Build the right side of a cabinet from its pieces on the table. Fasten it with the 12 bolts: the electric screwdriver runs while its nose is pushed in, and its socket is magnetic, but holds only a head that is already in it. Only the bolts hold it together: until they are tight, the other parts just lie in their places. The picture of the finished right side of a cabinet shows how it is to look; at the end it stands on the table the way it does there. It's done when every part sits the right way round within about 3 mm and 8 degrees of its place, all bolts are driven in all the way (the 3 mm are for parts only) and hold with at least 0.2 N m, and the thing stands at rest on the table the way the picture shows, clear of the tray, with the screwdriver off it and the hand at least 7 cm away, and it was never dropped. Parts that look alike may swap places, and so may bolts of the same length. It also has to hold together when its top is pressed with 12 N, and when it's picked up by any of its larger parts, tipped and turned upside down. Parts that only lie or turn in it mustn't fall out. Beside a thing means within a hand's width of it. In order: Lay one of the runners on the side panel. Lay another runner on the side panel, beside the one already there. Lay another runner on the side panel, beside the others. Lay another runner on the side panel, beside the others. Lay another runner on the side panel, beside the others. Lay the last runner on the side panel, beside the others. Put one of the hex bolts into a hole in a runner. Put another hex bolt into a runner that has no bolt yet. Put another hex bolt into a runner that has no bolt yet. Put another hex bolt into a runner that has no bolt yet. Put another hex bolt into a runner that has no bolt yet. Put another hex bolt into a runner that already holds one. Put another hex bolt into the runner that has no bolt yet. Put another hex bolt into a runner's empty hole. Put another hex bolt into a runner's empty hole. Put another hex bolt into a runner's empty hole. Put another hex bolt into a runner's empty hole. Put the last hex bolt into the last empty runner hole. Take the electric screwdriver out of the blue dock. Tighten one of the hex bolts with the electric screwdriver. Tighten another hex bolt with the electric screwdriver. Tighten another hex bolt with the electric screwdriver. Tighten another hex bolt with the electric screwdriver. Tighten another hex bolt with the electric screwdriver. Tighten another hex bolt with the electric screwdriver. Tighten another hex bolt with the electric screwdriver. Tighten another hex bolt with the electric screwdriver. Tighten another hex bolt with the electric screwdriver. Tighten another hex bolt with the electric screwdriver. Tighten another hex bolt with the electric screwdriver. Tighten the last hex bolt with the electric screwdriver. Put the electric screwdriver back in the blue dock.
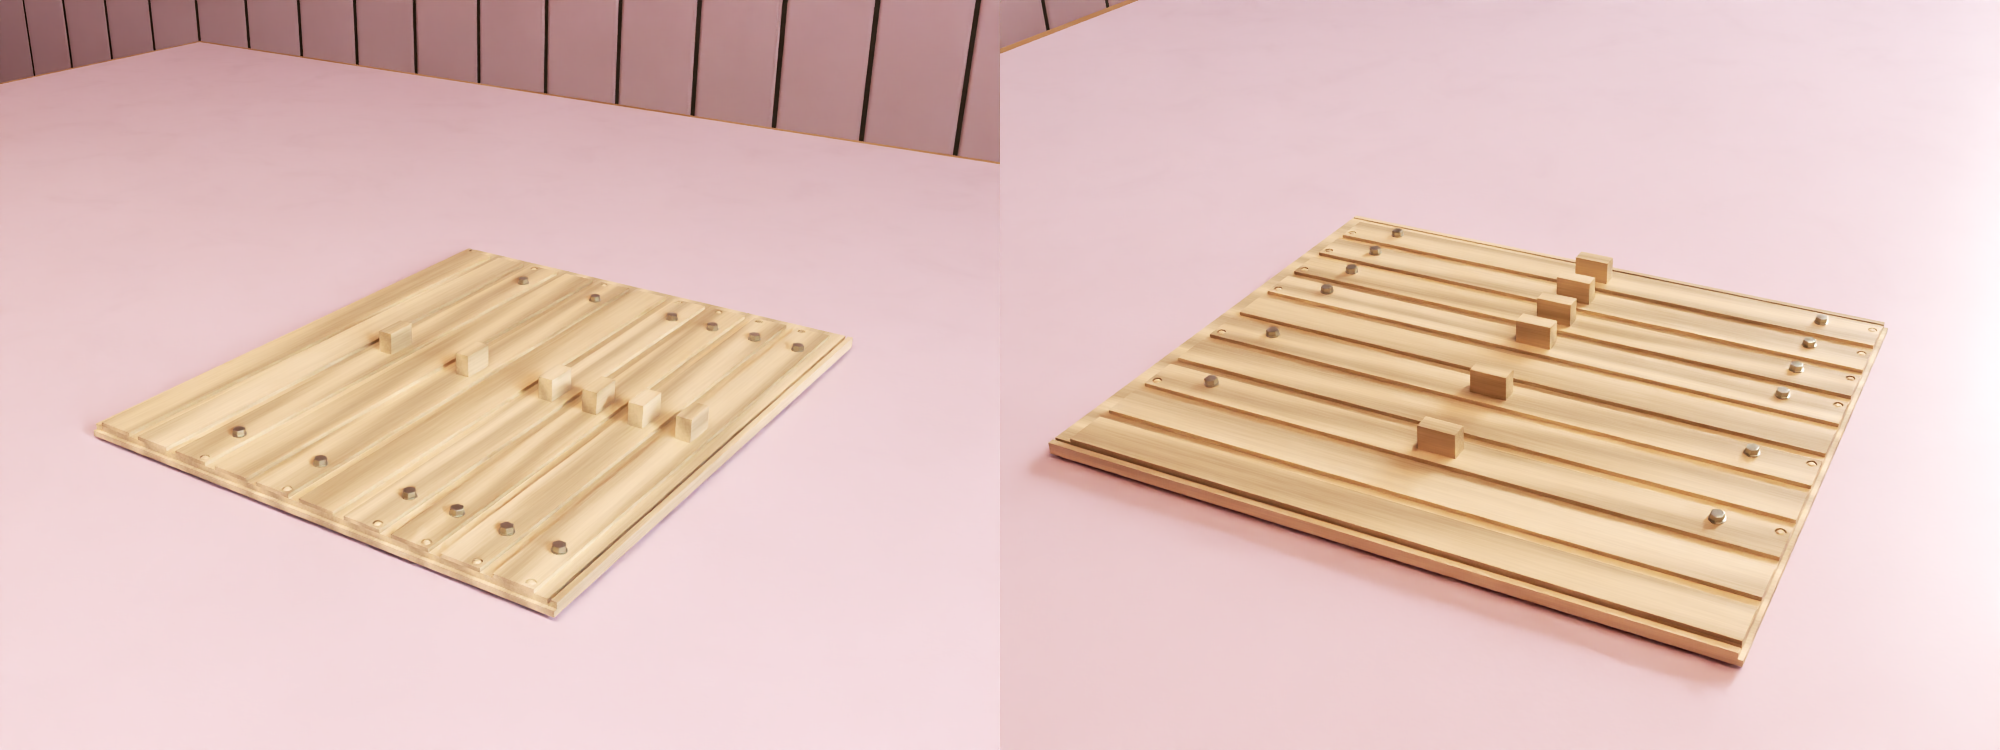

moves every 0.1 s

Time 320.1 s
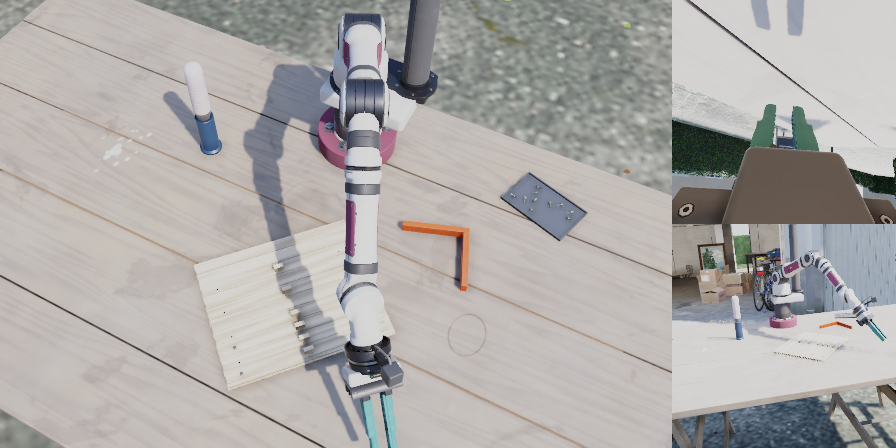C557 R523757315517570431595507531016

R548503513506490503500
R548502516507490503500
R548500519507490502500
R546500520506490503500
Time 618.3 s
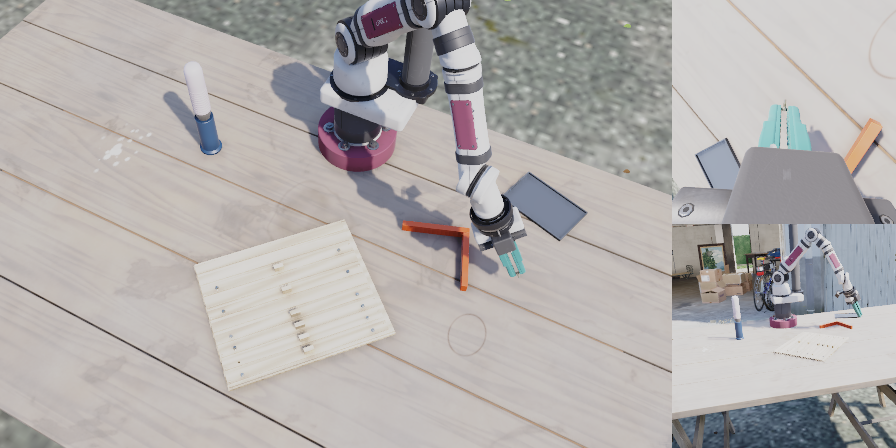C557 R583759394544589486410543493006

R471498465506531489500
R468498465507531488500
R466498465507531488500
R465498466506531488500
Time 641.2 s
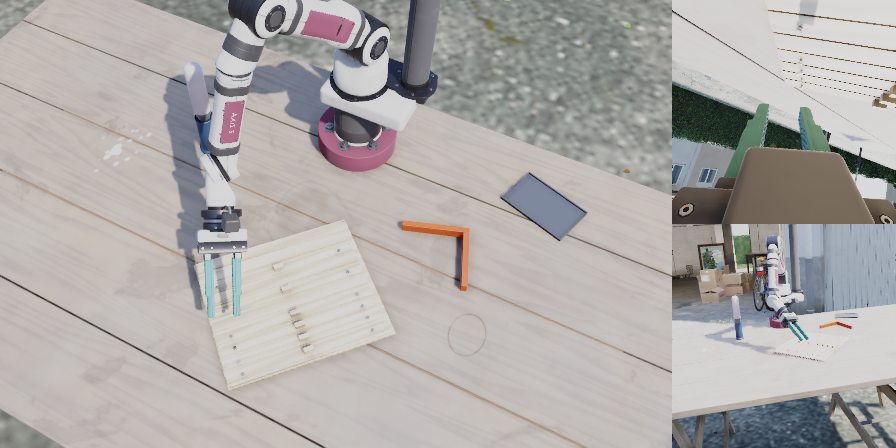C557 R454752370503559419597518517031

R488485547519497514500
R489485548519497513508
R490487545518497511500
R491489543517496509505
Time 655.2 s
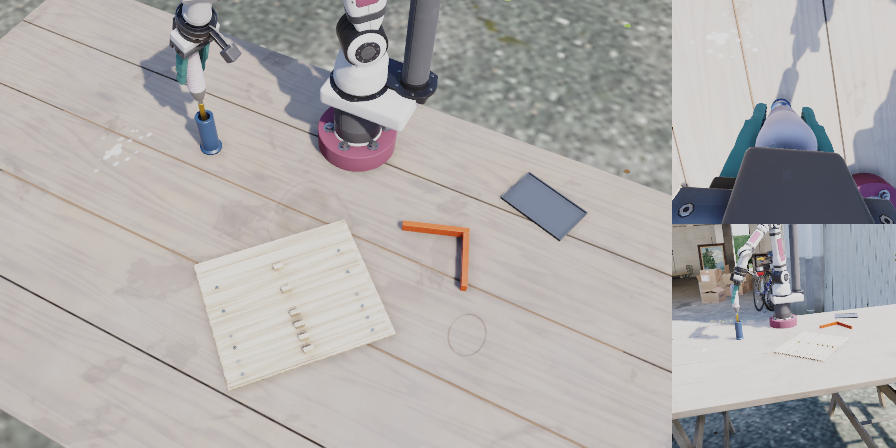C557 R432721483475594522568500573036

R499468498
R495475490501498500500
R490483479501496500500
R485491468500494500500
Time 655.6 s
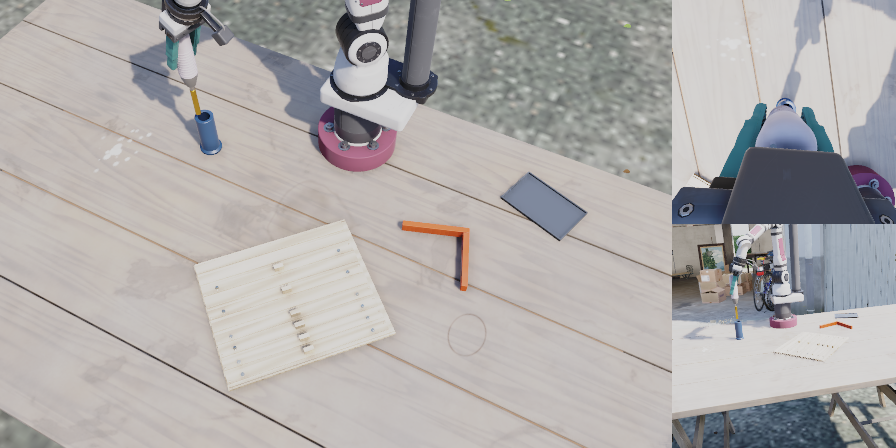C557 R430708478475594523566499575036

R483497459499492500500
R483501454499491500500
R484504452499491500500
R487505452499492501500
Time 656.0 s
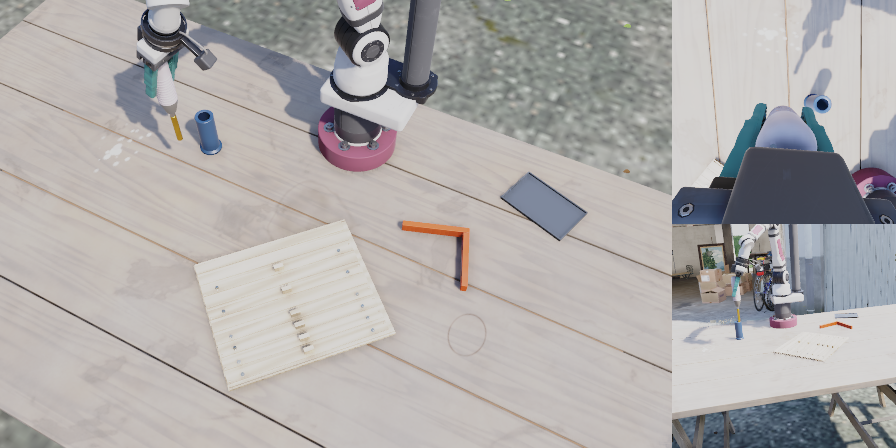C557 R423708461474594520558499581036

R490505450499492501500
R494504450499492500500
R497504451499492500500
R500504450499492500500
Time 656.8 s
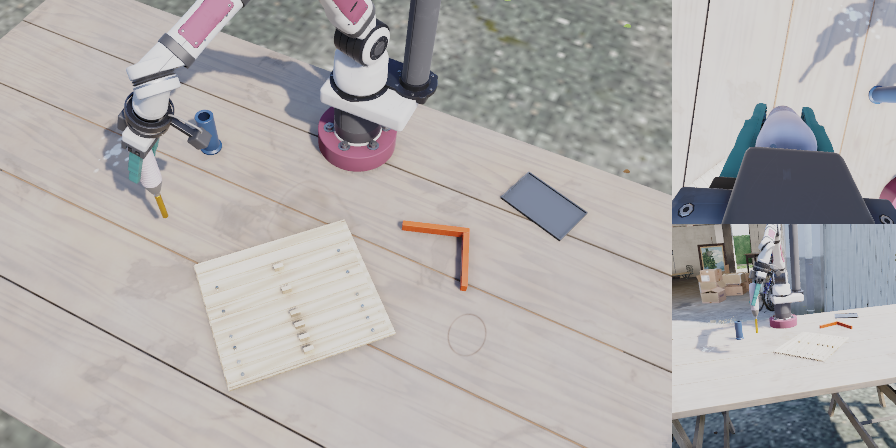C557 R422713415469594513537499593036

R511505451499493500500
R513505453499493500500
R517504453499493500500
R520503454499493500500
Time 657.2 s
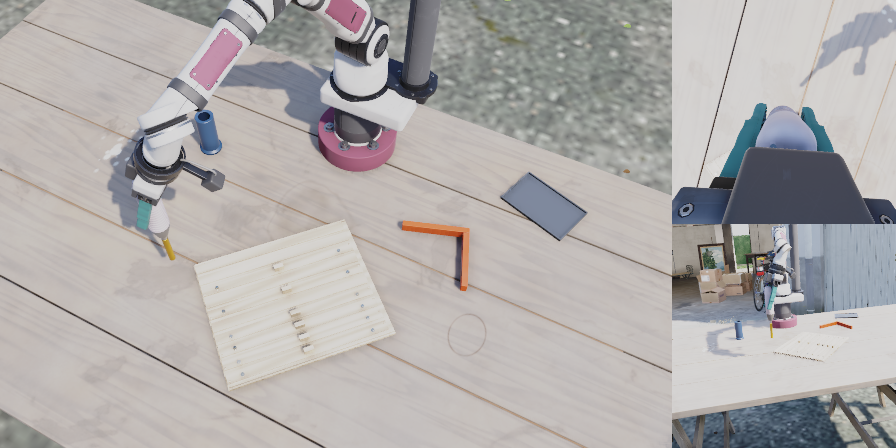C557 R427715397468594510528499596036

R523503455499493500500
R524504457499493500500
R524504458499493500500
R526505459499493500500
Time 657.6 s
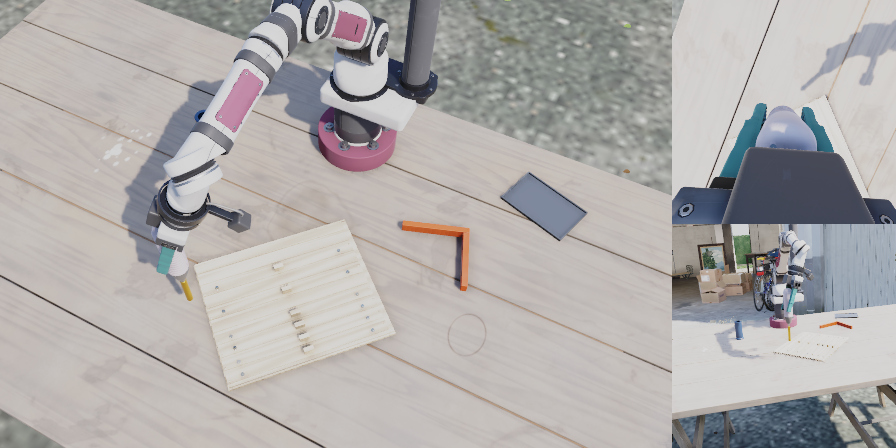C557 R438717376467594506517499598036

R529507458499493500500
R532510460499494500500
R533512463499494500500
R530513469499494500500
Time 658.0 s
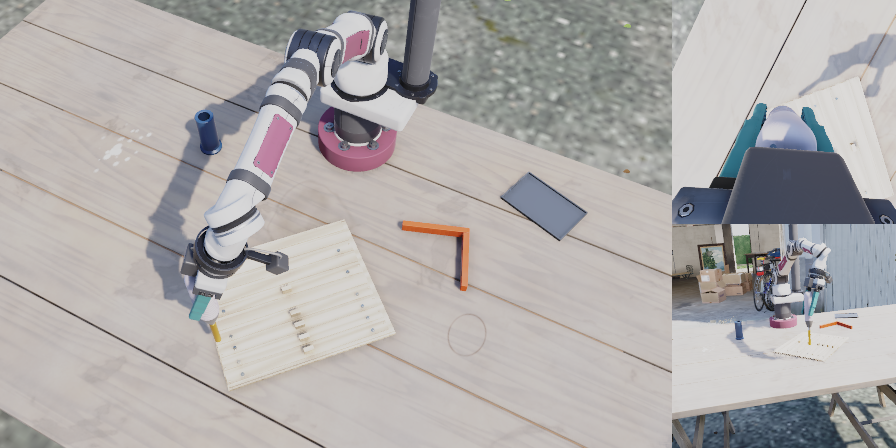C557 R450721360467594504509499600036

R524515476500495500500
R515515485
R507512494
R502507498
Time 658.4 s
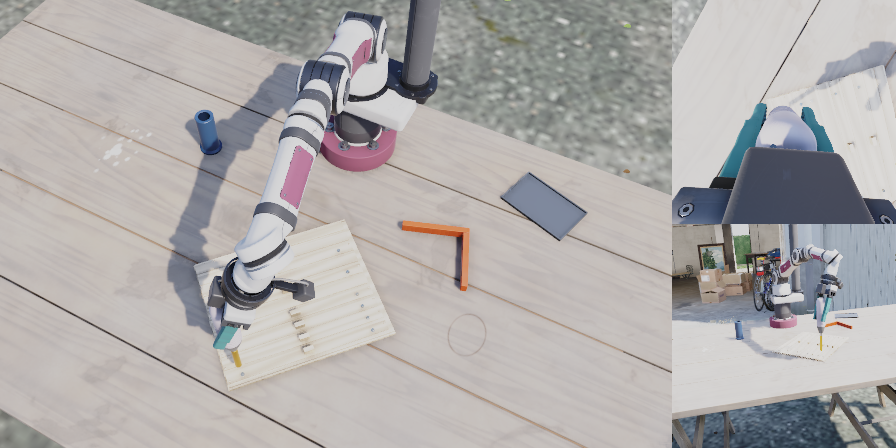C557 R459728352466594502504499600036

R500503500
hold
hold
hold
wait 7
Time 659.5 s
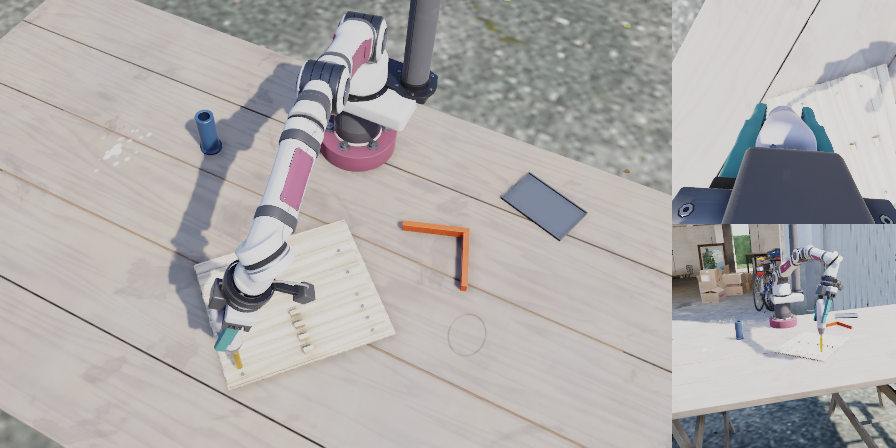C557 R459729351467594502504500600036

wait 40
R502501498
R504505496
R504507497
R502505498
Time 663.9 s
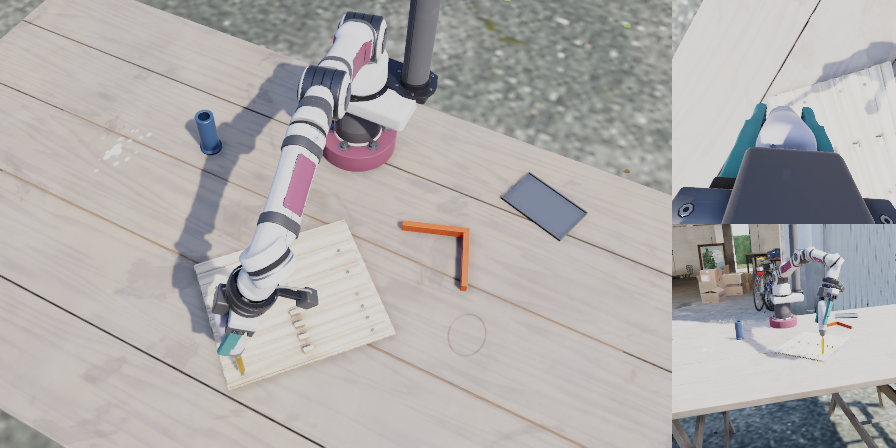C557 R460732350467594502504499600036

R501504499
R500503500
R500502501
hold
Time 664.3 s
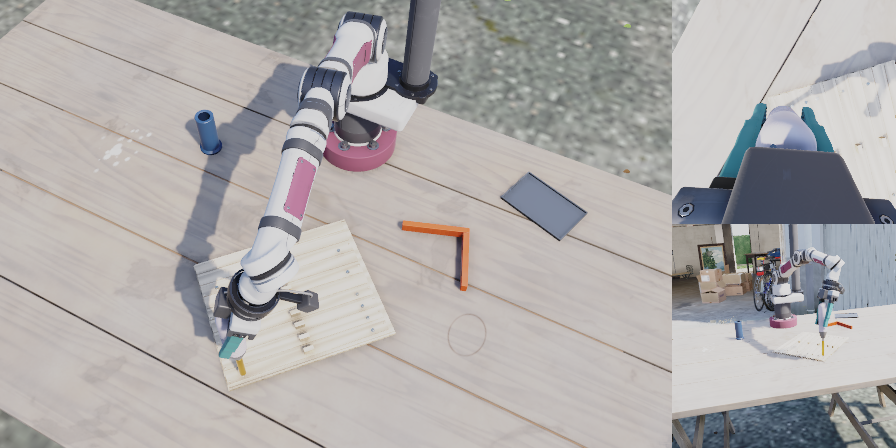C557 R460734350467594502504500600036

R501500500
R500500500
R499500500
hold
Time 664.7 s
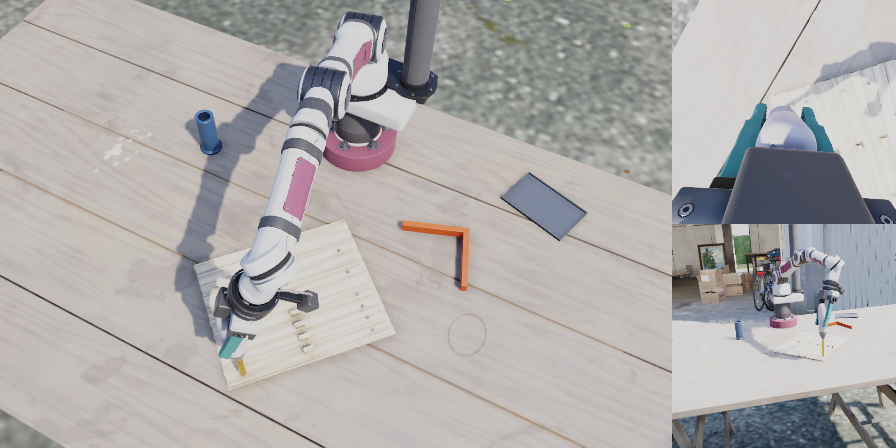C557 R460734350467594502504500600036

R498500500
R498500500
R498500499
hold
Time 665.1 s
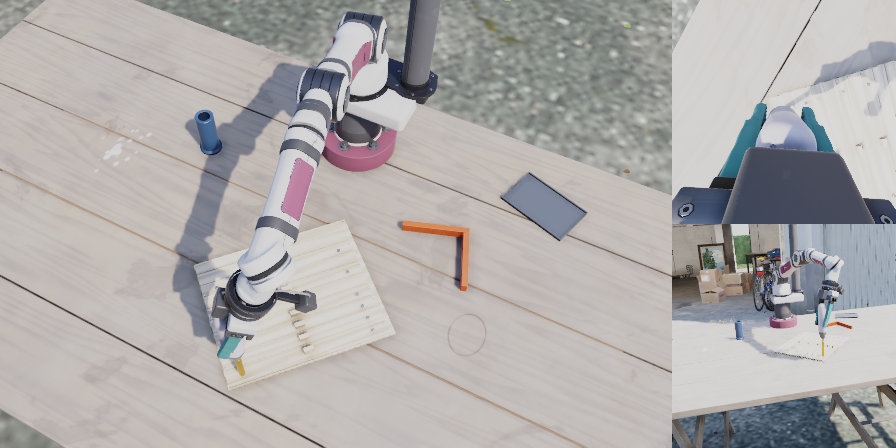C557 R460734350467594502504500600036

R499500498
R500500498
R501500498
R502500498
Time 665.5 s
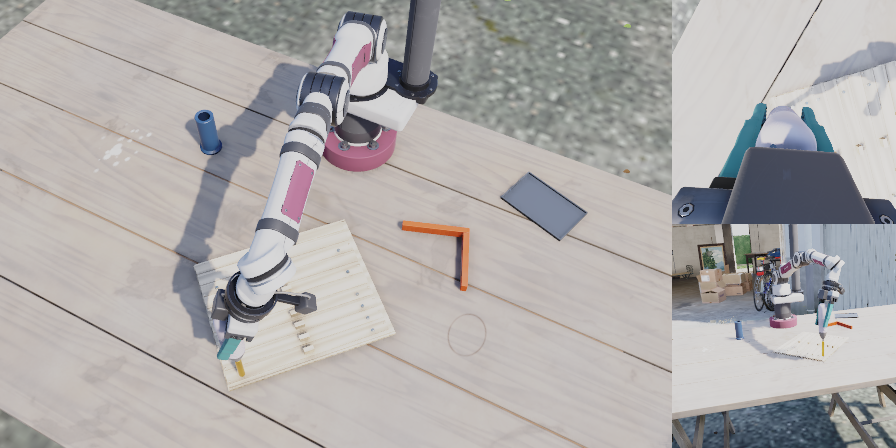C557 R460734350467594502504499600036

R502500499
R502499500
hold
R501499501
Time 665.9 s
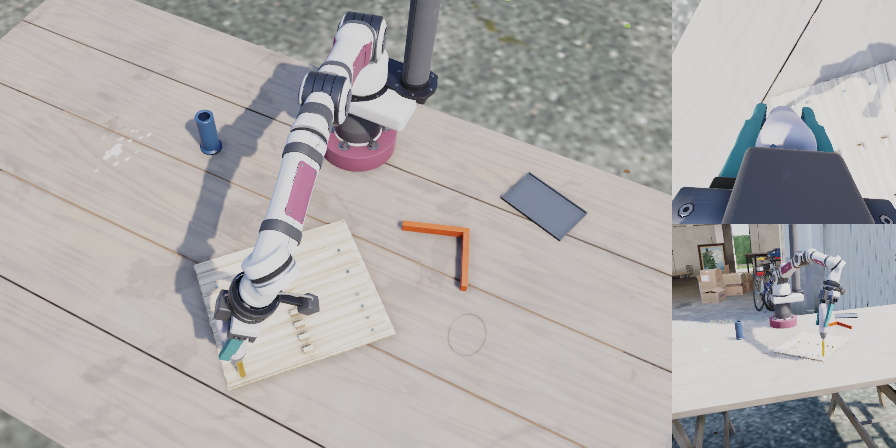C557 R460734350466594502504499600036

hold
R500499501
R500500500
hold
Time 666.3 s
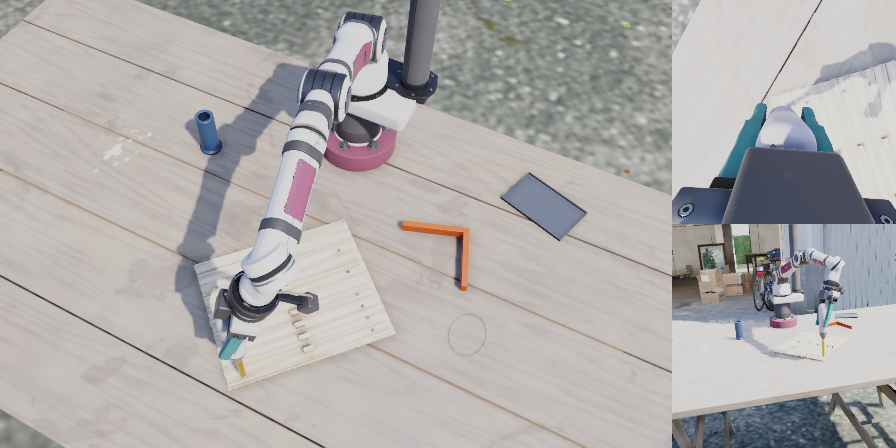C557 R460734350466594502504500600036

R500499500
R499498500
hold
hold
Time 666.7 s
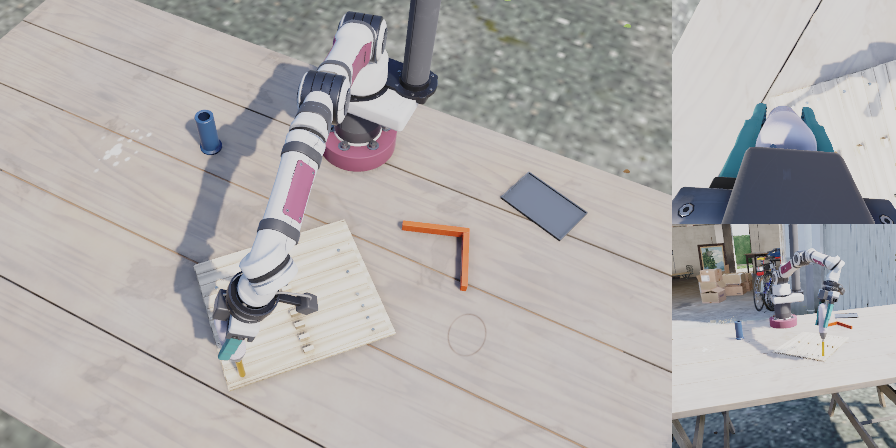C557 R460734350467594502504500600036

R500500500
R500501500
hold
hold
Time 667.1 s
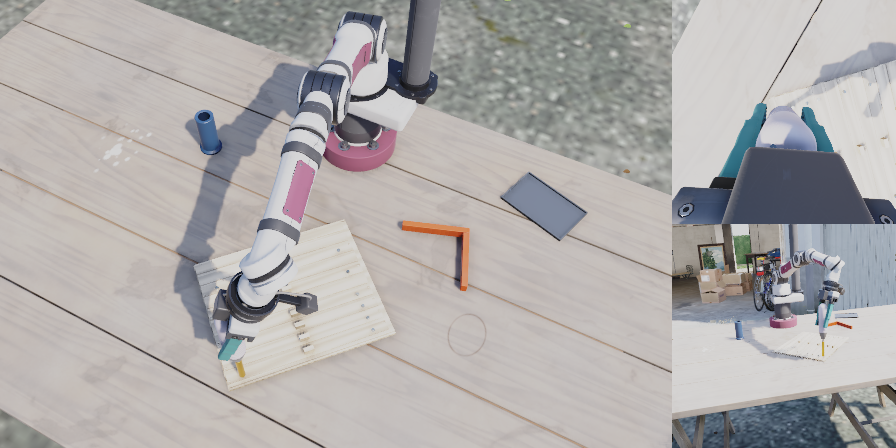C557 R460734350467594502504500600036

hold
hold
hold
hold
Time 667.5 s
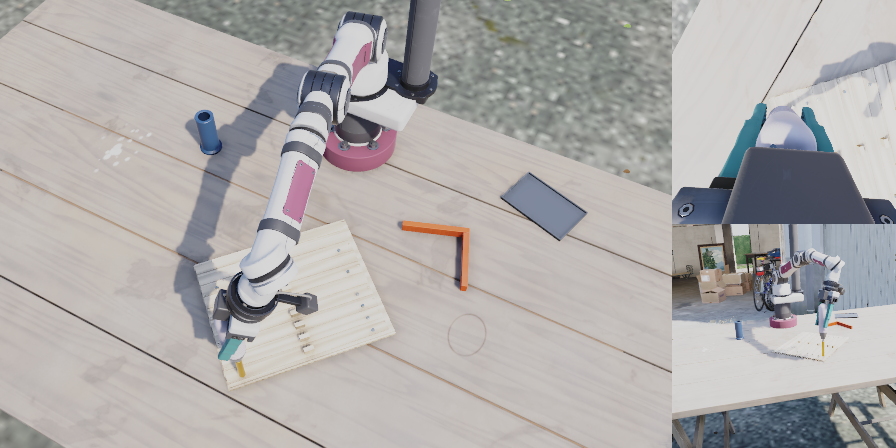C557 R460734350467594502504500600036

hold
hold
hold
hold
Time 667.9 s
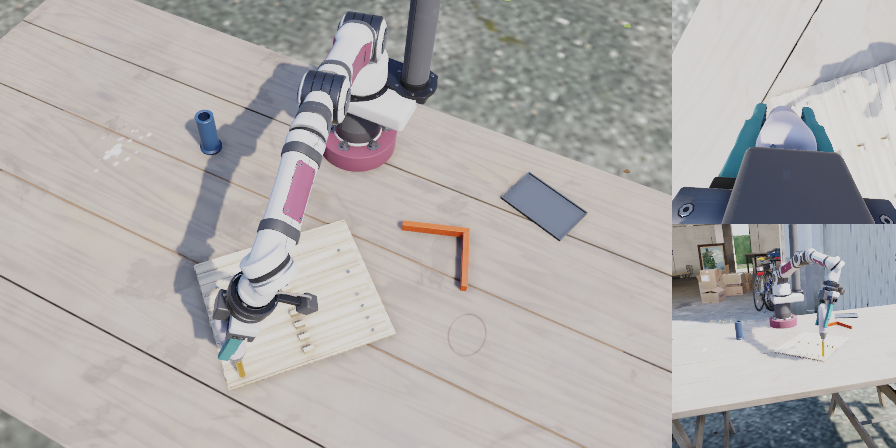C557 R460734350467594502504500600036

hold
hold
hold
hold
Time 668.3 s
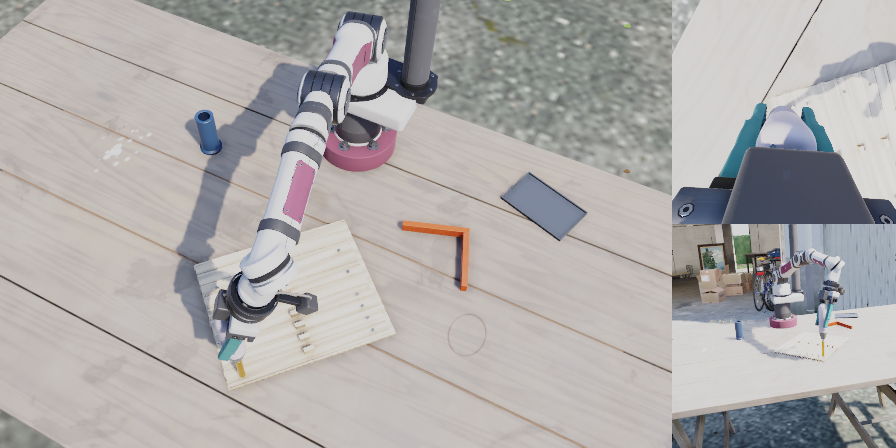C557 R460734350467594502504500600036

hold
hold
hold
hold
hold
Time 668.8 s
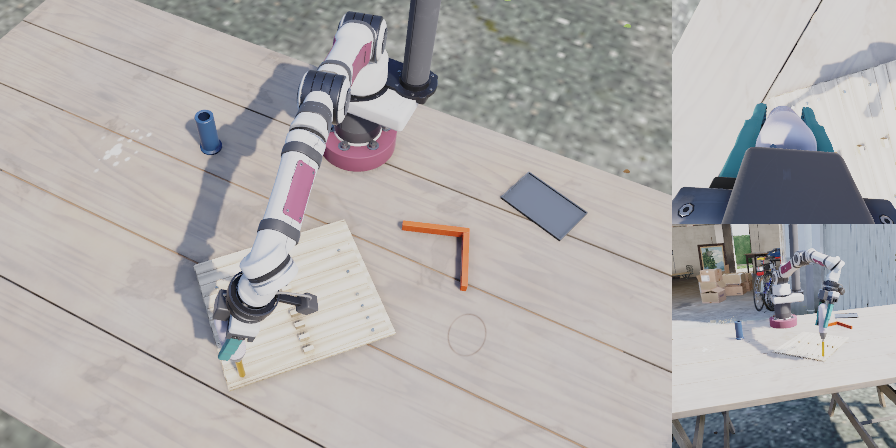C557 R460734350467594502504500600036

hold
hold
hold
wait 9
R501500501
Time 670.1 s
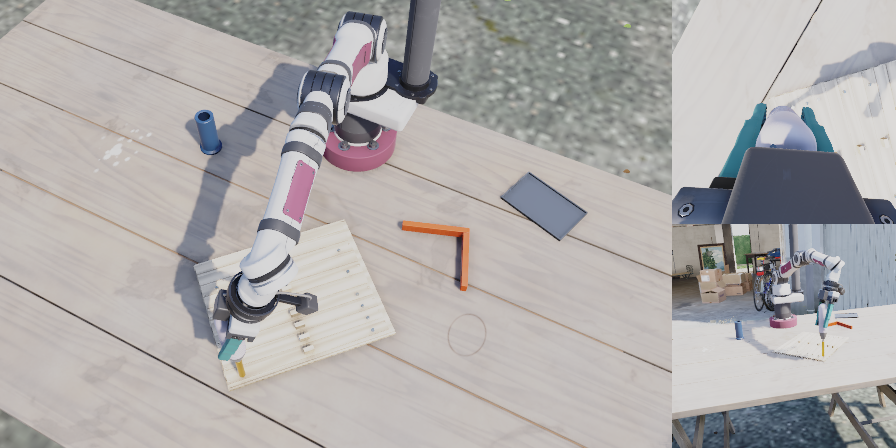C557 R460734350467594502504500600036

hold
hold
R500501501
R500502500
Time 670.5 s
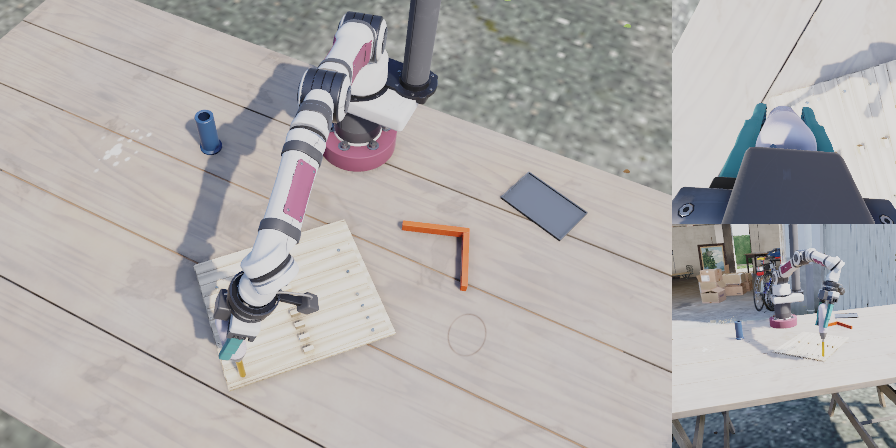C557 R460734350467594501504500600036

R500503500
R500504500
R500504500
R500504500
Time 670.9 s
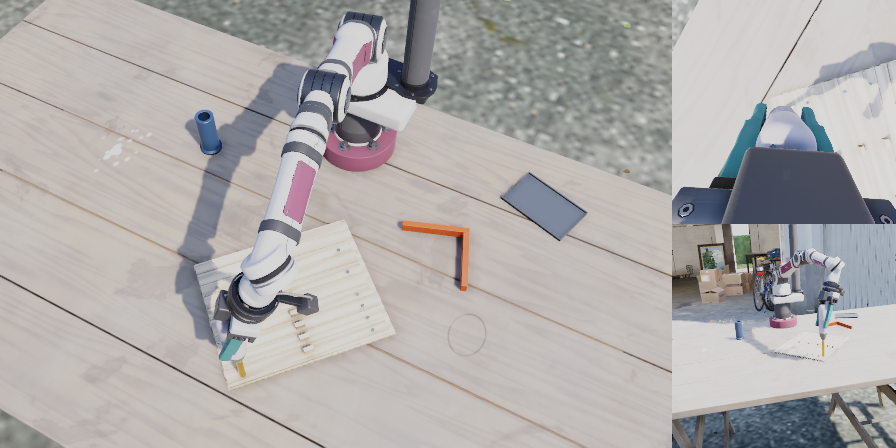C557 R460735350467594502504500600036

hold
hold
hold
hold
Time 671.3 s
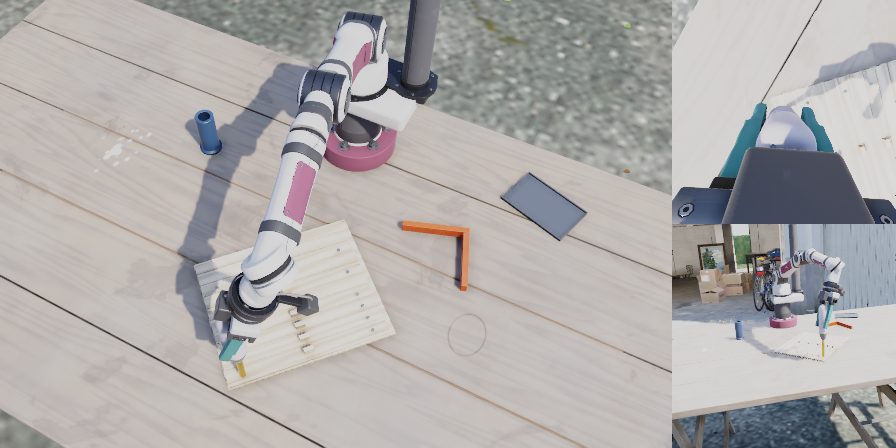C557 R460735350467594502504500600036

R500503500
R500504500
hold
hold
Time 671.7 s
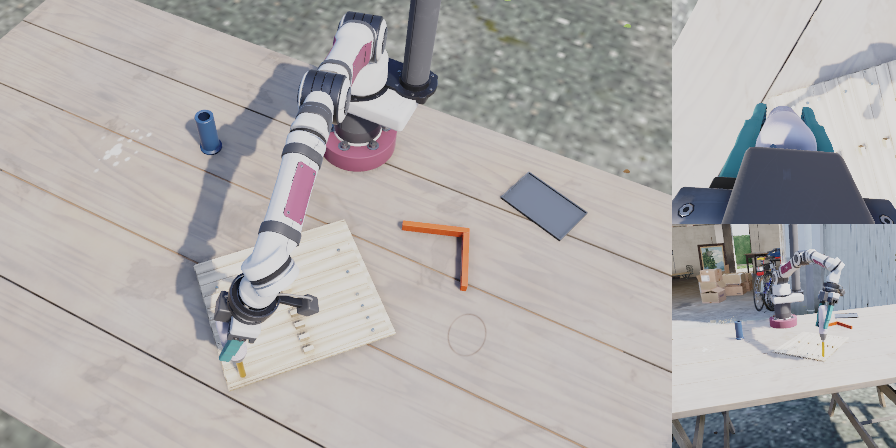C557 R460736350466594502504500600036

hold
R499503500
hold
R500503500
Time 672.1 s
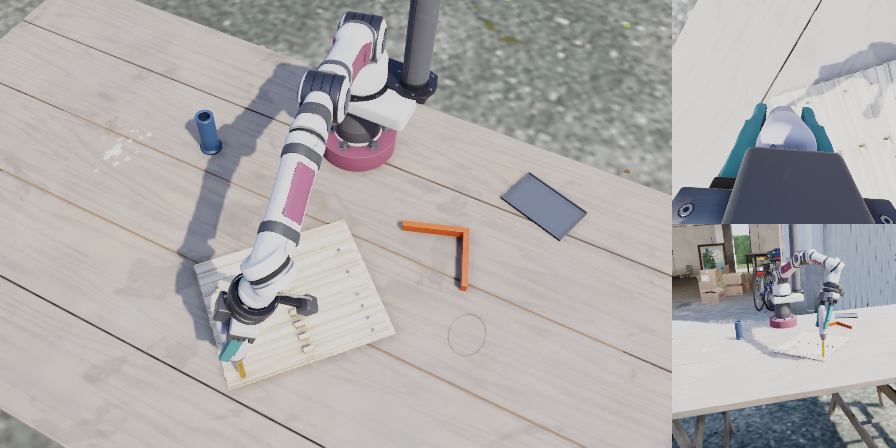C557 R460736350467594502504500600036

hold
R500503500
hold
hold
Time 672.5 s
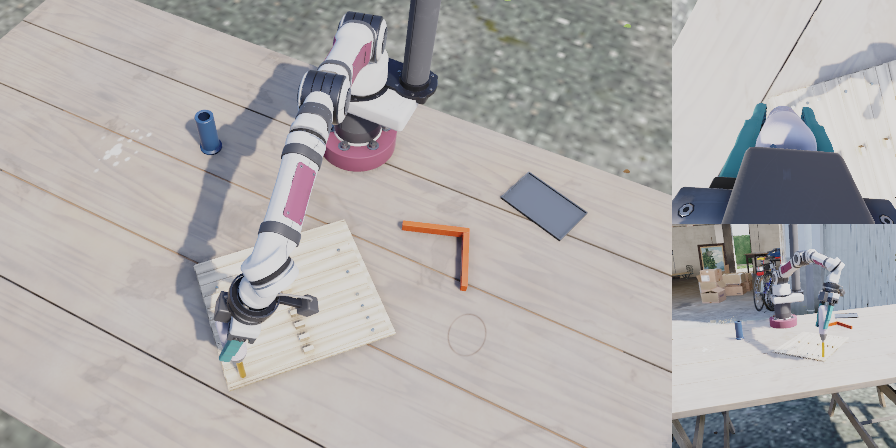C557 R460736350467594502504500600036

hold
hold
R500504500
hold
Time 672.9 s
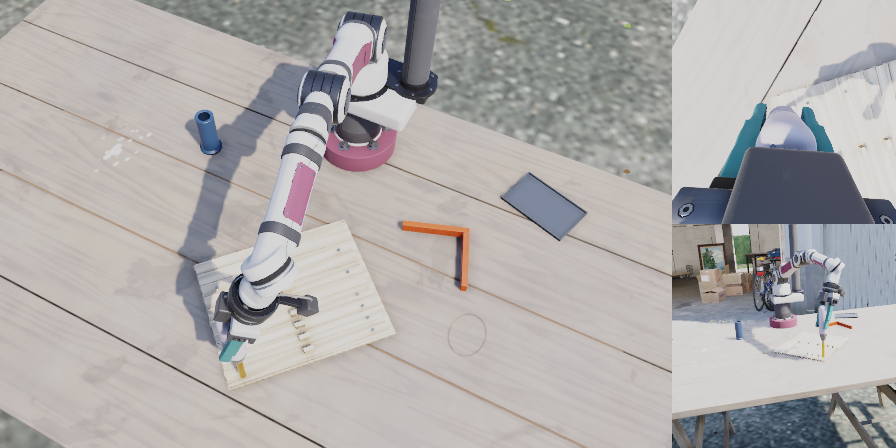C557 R460736350467594502504500600036

hold
hold
hold
hold
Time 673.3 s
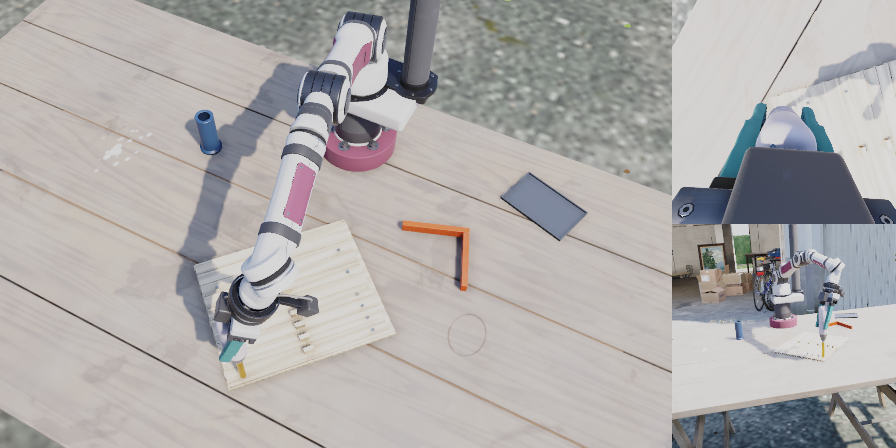C557 R460736350466594502504500600036

hold
hold
R500503501
hold
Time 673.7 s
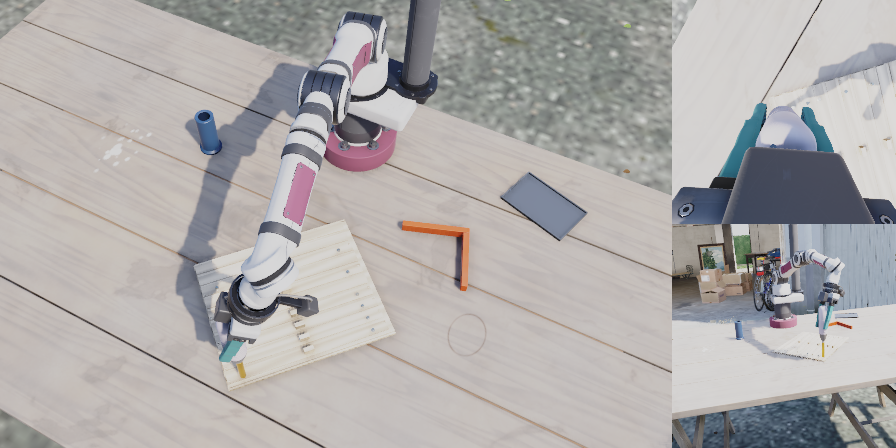C557 R460736350467594501504500600036

hold
hold
hold
hold
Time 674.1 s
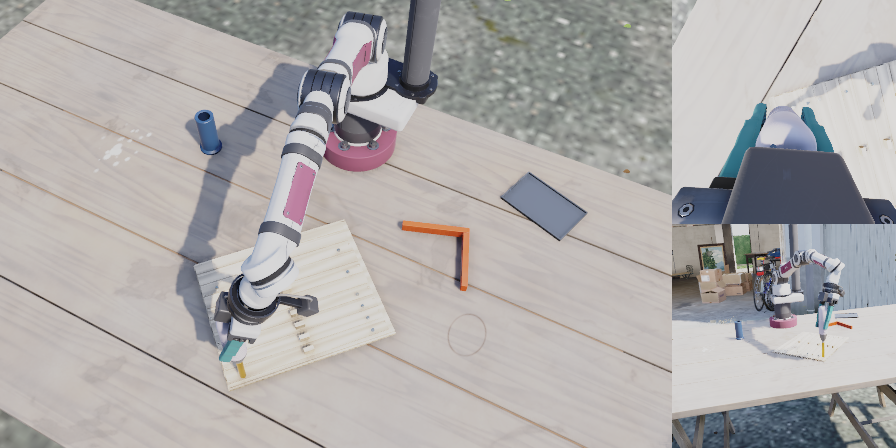C557 R460736350467594501504500600036

hold
hold
hold
hold
hold
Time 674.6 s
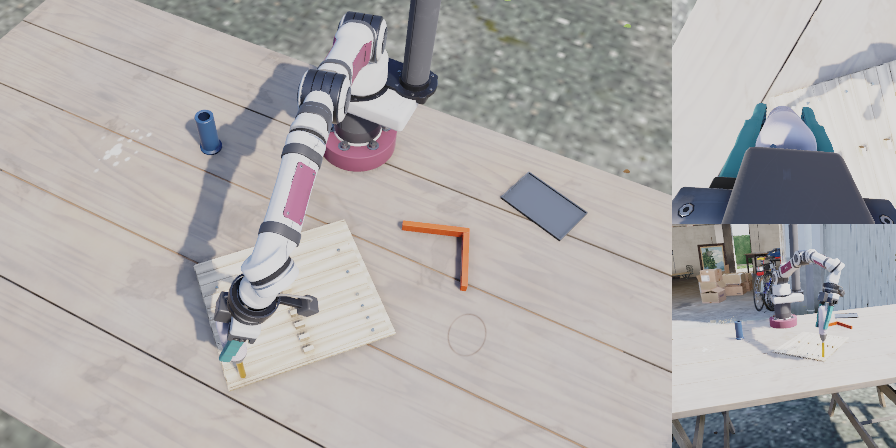C557 R460736350466594501504500600036

hold
hold
hold
hold
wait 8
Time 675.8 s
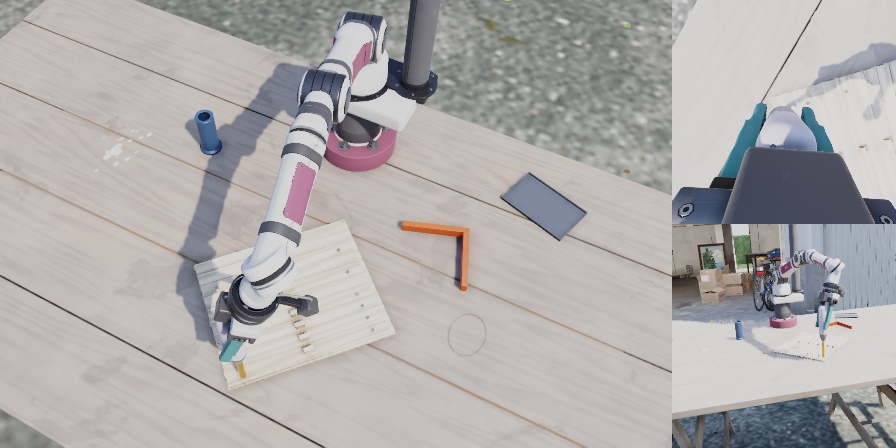C557 R460736350466594501504500600036

hold
hold
hold
hold
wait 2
